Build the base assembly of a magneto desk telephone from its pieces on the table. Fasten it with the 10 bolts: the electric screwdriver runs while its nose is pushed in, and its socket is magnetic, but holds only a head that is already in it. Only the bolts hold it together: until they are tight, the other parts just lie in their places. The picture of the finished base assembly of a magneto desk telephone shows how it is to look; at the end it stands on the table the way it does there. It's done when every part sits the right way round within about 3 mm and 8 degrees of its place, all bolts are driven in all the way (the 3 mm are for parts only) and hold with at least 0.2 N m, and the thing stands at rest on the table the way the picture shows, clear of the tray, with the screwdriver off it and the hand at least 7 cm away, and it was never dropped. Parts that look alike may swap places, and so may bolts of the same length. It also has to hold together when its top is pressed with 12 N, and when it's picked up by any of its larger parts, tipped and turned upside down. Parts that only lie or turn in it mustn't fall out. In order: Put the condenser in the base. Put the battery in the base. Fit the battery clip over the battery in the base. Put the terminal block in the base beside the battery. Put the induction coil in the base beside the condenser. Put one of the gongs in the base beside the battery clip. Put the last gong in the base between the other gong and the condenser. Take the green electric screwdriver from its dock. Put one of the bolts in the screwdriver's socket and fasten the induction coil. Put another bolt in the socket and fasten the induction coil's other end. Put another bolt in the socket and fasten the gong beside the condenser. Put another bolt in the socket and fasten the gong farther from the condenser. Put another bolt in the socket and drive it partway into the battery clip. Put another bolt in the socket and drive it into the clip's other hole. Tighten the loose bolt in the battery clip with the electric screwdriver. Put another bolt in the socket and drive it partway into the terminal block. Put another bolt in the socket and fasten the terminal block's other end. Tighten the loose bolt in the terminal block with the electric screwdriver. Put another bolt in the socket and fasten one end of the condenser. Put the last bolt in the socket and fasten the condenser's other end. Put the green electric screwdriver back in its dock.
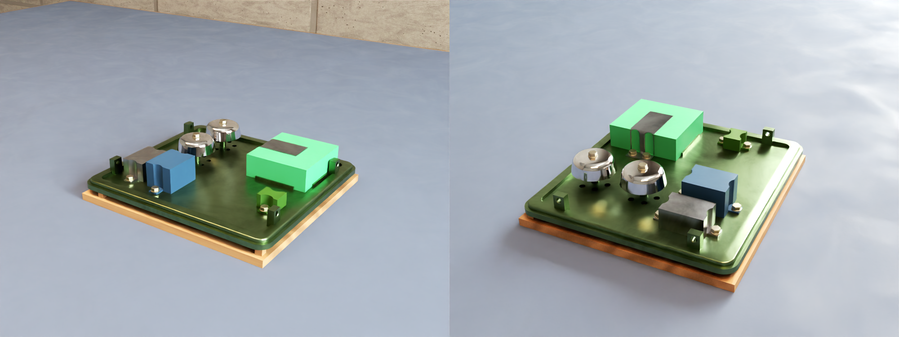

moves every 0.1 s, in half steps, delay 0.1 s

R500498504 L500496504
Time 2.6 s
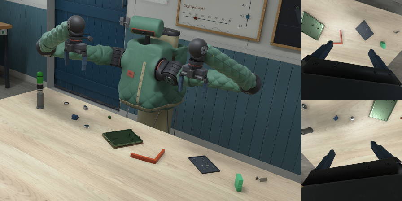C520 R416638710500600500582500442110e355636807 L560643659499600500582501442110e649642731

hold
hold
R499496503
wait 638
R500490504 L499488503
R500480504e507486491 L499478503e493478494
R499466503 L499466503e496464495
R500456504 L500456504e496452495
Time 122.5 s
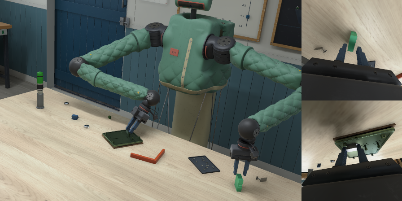C520 R490719708450582473548500412031e409656784 L616710602501600501400501503031e710624682

hold
R497500503
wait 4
R497500503501500502515
R497500503501500502508
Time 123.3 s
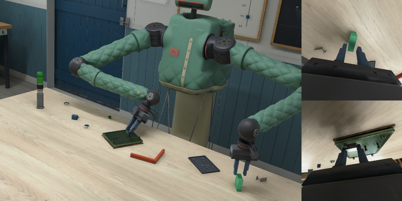C520 R490720708450582472548500412031e409657784 L616710602501600501400501503031e710624682

hold
hold
hold
hold
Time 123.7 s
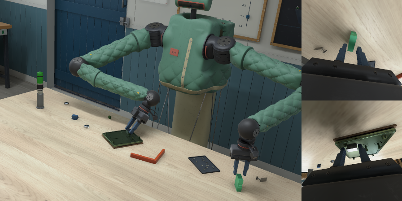C520 R490720708449582473548501412039e409657784 L616710602501600501400501503031e710624682

hold
R503492503
R511486506
R517474510
R520462513
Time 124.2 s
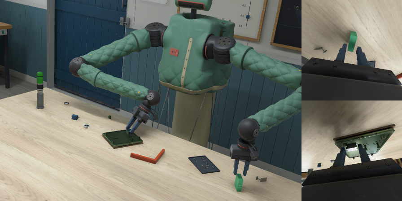C520 R491719708449582473548501412039e409657783 L616710602501600501400501503031e710624682

R518462512e505484481
R514472509e504474477
R507486506
hold
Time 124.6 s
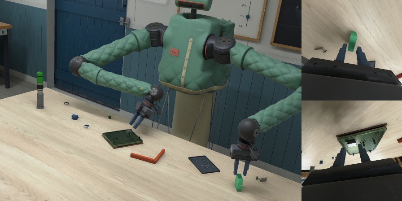C520 R494713710449582472548501413039e410653780 L616710602501600501400501503031e710624682

hold
hold
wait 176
L501498502
L499506498
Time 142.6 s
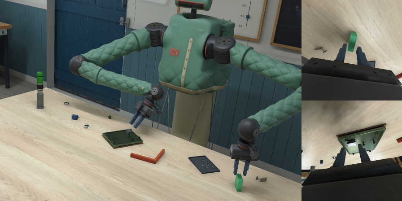C520 R495712710449582473548501412039e410653780 L616710602501600501400501503031e710624682

L498516494
L497524493
L500526494
L501522497500498500500
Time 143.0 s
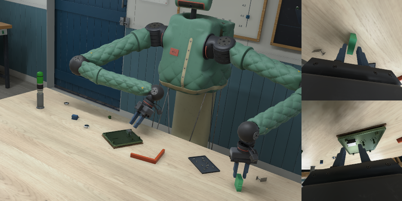C520 R495712710449582473548501412039e410653780 L616713601501600501400501503031e709626681

L500516500
L499508503
hold
hold
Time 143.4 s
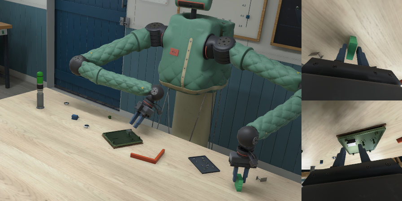C520 R495712710449582473548501412039e410653780 L616718600501600501400501502031e708627680

L499494503498500501480
hold
hold
hold
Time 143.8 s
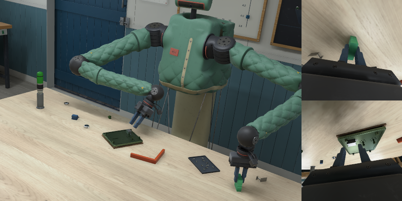C520 R495712710449582473548501412039e410653780 L616718600501600501400501502019e708627680

hold
L499496503
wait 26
R501494502e502486488 L499484503
R503488501500500500527e501472482 L498470505
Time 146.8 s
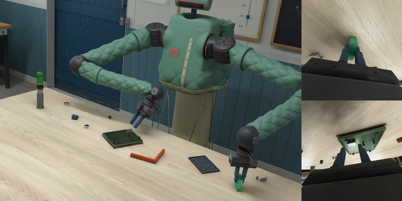C520 R495712710449582473548501412039e410653780 L616718600501600501400501502019e708627680

R505476496501496497500 L484448515506492500500
R507466491502490495500e496470489 L463432530513478499500
R513458480503480492500 L438438549520462496500
R525456466506470489500 L417454561526452494500e449520458
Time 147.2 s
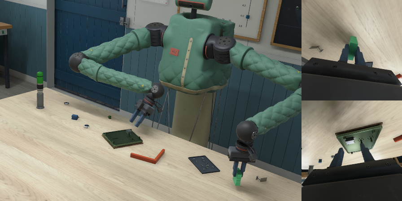C520 R496708709452583472551501414062e409647778 L613710603501600505400501495019e708626680

R532452455506462487500 L405464570531448492500
R534456450505460485500e498462490 L407462568532446489500
R534452450503460486500 L405460570533444485500
R535454454503460486500 L406462568532448483500
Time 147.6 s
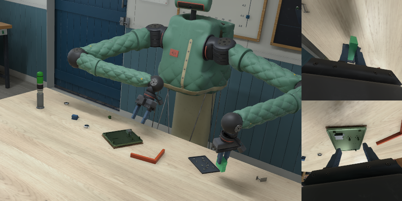C520 R501700700466588465571499429066e408639776 L595703616501597526408511462019e699629673

R535456458501460487500 L405466570530450479500
R533452454499458487500 L403462571531450475500
R532452455497458488500e500474494 L402462572532450472500
R531450453497458488500 L401462570532450472500
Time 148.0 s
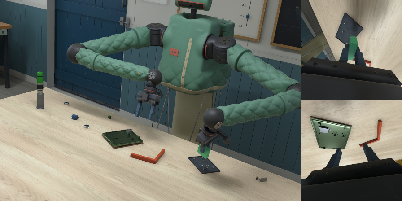C520 R509691690485590460587493452066e407633775 L576696629501589546430533437019e686633665

R533450454496460489500 L404462567531454470500
R537450453493460488500 L406458566532456468500
R534452456491460488500e504488490 L409458562531458464500e416520467
R530452458489462489500 L410458560530460462500
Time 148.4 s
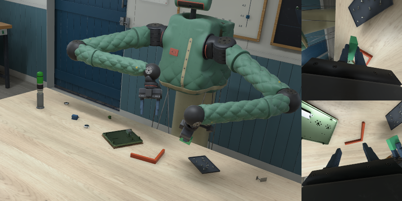C520 R516681680505590456597485480066e408628773 L556690643500576565463561429019e672638659

R529456460490466491500 L410460560531464459500
R527464461490470491500 L409460562530466458500e410516476
R523480467491476493500 L415464558529468460500
R517500478494486496500 L431470547523474467500
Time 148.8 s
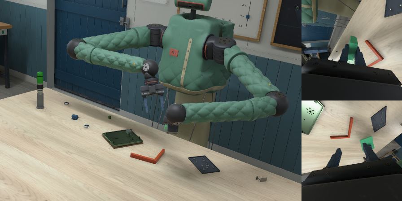C520 R522673671522586454597478505066e408626771 L538682655501560580502580440019e657641653

R513512488497494499500 L452478536518482475500
R509510494 L467482526513488484500e462506491
L484488515505494491500
L494492507503498497500
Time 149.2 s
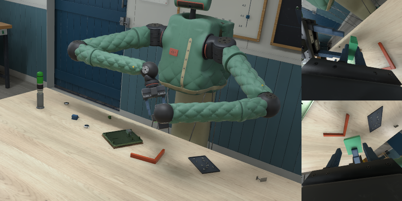C520 R525674667526584453596477512066e410628769 L527678662499549587525585453019e648642652

R499496503
hold
L499496503
hold
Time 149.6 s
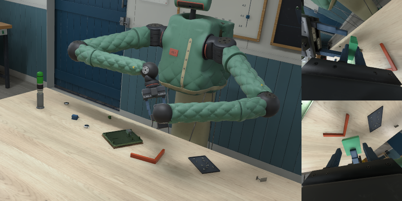C520 R525674667526584453596477512066e410628770 L526678663499548588526585454019e648641651

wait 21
R502500499
R503506497502498499500
R506514493
R507518491503500501500
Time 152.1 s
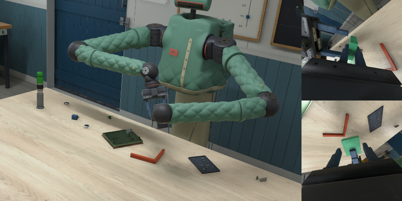C520 R525675666527584454596477513066e411629769 L526678663499548588526585454019e648641651

R507516491503500501500
R507510495
R504504499
R501500502
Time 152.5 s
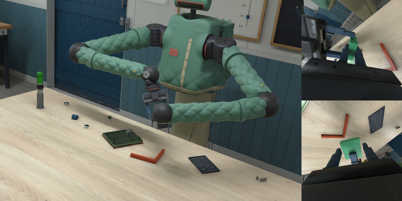C520 R526679664527585455596477513066e413630767 L526678663499548588526585454019e647641651

hold
R500498504500500500481
hold
R499496503
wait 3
